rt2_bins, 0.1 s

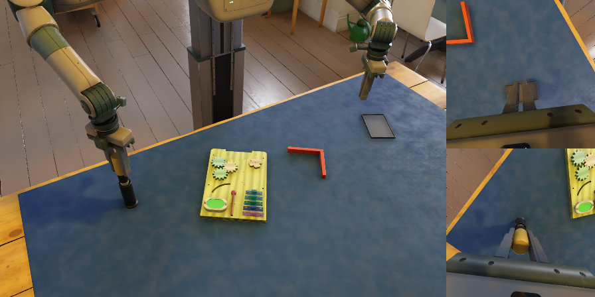R 396 -594 927, 0 2 -100, 82 57 1, 34. L 445 341 909, 0 0 -100, -87 50 0, 8. Base. Camera 1206 -673 1736, -64 34 -69, 47 88 0

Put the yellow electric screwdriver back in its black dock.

0 128 128 127 127 128 128 254 128 128 128 128 128 128 237 128 128 128
